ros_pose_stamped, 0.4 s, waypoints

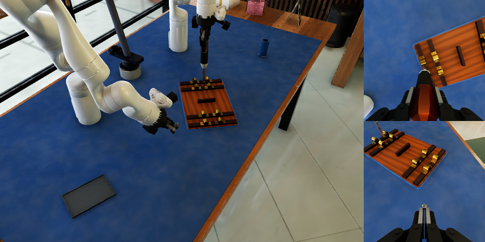R 433 -265 864, 15 62 -77, 97 -25 -1, 2. L 332 123 963, 0 4 -100, 34 -94 -4, 30. Camera 875 -877 1617, -40 60 -70, 83 55 0
right_pose: {position: {x: 0.4332, y: -0.2649, z: 0.8642}, orientation: {x: -0.745, y: -0.576, z: -0.264, w: 0.209}}
right_gripper: {position: 0.0017}
left_pose: {position: {x: 0.3316, y: 0.1228, z: 0.9628}, orientation: {x: -0.985, y: -0.174, z: -0.002, w: 0.019}}
left_gripper: {position: 0.0303}

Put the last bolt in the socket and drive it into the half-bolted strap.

right_pose: {position: {x: 0.4333, y: -0.2648, z: 0.8642}, orientation: {x: -0.745, y: -0.576, z: -0.264, w: 0.209}}
right_gripper: {position: 0.0000}
left_pose: {position: {x: 0.3173, y: 0.0823, z: 0.9552}, orientation: {x: -0.975, y: -0.173, z: -0.062, w: 0.126}}
left_gripper: {position: 0.0003}
